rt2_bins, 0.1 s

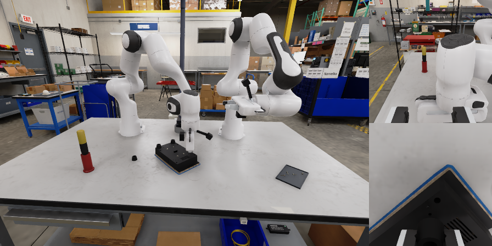R 406 78 80, -2 1 -100, 100 1 -2, 25. L 469 229 320, 0 -100 0, -100 0 0, 43. Camera 1169 94 487, -94 -6 -34, -6 100 1

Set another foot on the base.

0 128 128 125 128 128 128 255 128 128 128 128 128 128 117
